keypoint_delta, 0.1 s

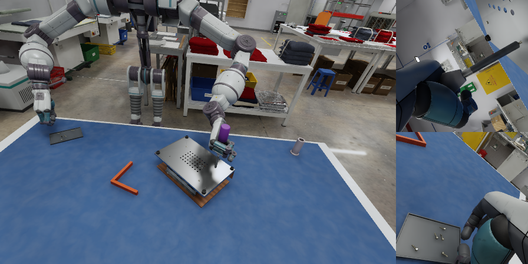R -694 624 817, -1 100 0, 26 0 -96, 0, tips 24 43 133, 27 74 135, 9 54 93. L 196 476 517, 72 7 -69, 69 4 73, 0, tips 48 -74 129, 29 -47 86, 8 -47 84. Base. Camera 1461, 6 60 80, 100 -10 0

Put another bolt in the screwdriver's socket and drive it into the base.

R500500500499500505501500496t500500500i500500500m500500499 L499500500500500501500500501t498496498i502490485m500489489 B500500500
